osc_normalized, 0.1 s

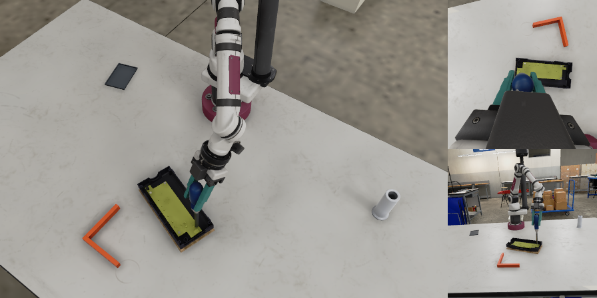R 426 187 187, 41 -14 -90, -35 -94 -1, 35. Camera 766 509 1086, -47 -32 -83, -56 83 0

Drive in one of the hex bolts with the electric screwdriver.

[-0.002, -0.001, -0.005, 0.000, 0.000, 0.000, 0.99]
